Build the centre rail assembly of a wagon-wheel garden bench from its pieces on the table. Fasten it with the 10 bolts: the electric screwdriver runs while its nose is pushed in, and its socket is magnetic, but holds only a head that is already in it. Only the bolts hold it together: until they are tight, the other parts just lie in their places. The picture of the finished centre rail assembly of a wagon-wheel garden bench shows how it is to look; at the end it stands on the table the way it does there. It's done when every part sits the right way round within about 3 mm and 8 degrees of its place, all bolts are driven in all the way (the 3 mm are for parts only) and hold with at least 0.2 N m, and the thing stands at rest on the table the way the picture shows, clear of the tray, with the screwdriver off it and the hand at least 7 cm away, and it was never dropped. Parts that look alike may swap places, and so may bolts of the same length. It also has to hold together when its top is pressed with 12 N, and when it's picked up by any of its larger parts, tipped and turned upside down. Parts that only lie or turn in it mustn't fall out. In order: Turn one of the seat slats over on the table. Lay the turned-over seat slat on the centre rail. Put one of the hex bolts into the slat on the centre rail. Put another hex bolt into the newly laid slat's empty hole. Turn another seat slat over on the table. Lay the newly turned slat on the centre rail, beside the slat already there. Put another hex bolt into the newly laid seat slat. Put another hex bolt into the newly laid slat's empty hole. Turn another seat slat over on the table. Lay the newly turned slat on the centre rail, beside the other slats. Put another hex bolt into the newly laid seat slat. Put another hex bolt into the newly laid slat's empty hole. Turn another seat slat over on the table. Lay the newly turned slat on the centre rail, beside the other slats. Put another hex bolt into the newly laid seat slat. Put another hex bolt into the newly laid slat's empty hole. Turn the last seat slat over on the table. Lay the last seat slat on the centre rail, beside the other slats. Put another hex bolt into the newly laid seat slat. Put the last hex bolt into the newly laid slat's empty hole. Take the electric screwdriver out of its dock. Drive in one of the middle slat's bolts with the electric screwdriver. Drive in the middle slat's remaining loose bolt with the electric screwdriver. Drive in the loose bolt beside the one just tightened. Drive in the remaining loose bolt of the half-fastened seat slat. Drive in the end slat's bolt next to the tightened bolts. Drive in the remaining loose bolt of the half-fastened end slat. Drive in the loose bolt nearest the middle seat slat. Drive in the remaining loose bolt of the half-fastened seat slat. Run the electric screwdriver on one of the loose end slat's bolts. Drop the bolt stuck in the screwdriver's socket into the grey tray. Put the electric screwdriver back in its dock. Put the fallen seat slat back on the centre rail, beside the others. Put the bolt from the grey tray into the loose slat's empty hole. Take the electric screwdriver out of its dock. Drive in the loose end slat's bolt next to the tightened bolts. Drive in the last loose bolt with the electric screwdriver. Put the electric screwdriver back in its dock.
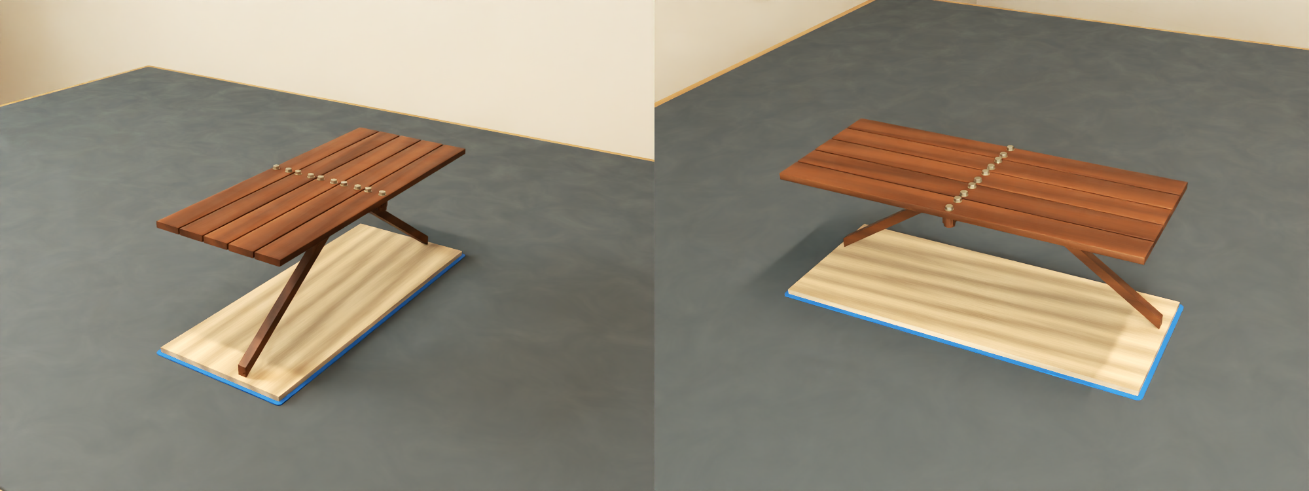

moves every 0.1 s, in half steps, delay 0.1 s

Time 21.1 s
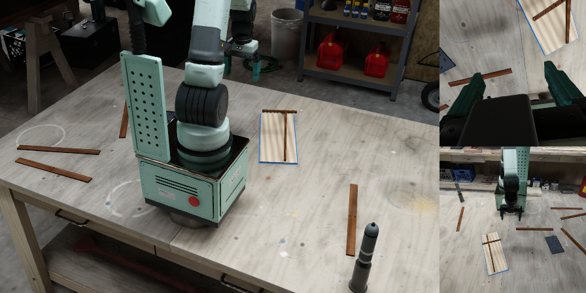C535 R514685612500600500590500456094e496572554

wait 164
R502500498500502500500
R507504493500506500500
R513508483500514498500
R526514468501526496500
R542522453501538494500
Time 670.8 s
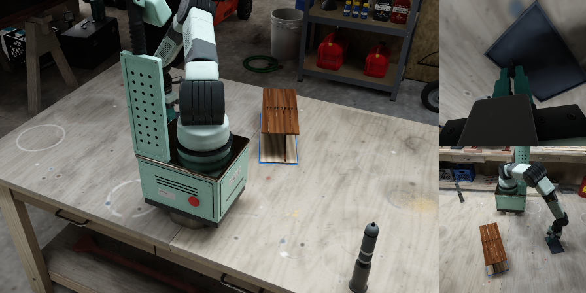C535 R447746637513599498429511569010e478625604

R500510502
R500510502
hold
R500504500
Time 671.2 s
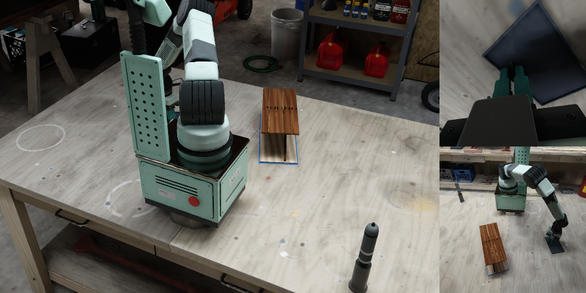C535 R447748637514599498429512569010e478627604

R500504500
R502506500
R500500500
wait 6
R500500500500500500490
hold
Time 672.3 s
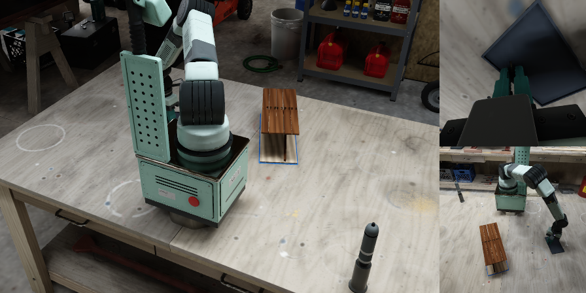C535 R447749637514599498429512569010e477627604

hold
hold
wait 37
R500498500
R500490502
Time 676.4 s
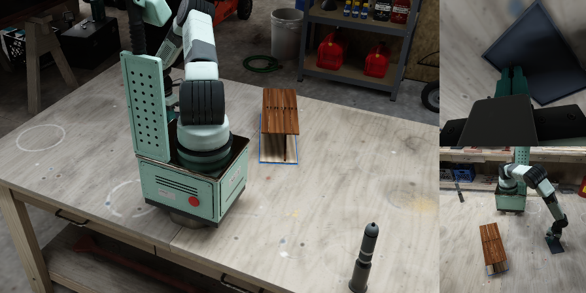C535 R447748637514599498429512569006e477627604

R502478502500502498500
R511460502503506495500
R529450502508514490500
R556448507512524479500
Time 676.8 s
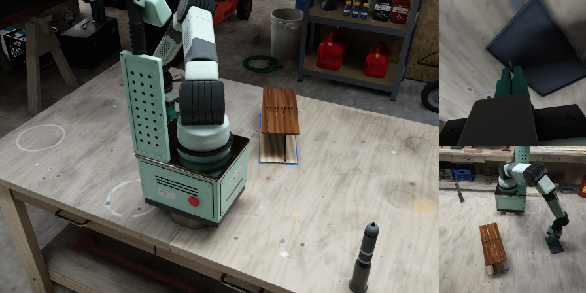C535 R449743638516599499431512571006e478623603

R579454509517534470500
R593458506519540464500
R598462501517540462500
R600462499517542460500
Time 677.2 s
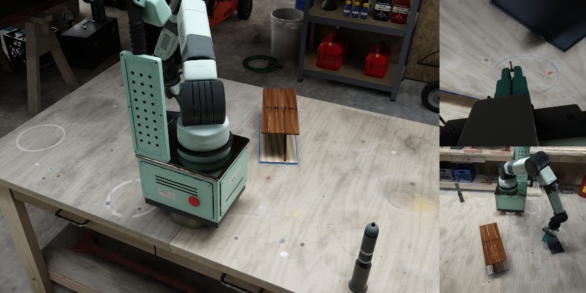C535 R466733639537593504454514587006e474613598

R597462497515544460500
R595458495513544461500
R593458496508542460500
R590460492506542458500
